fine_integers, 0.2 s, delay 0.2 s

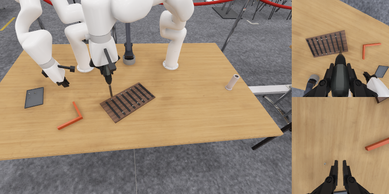R 321 -393 855, -5 20 -98, 99 10 -3, 11. L 472 -108 1073, -1 1 -100, 38 -93 -1, 30. Camera 1005 -18 1514, -63 11 -77, 11 99 6
32081,-39277,85530,-19875,-22002,-1788,1101,47219,-10826,107303,-30739,-6057,142,2972

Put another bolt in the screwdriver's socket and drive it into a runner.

29618,-40560,84798,-23434,-19490,-334,1100,47211,-10823,107406,-30746,-6062,128,0
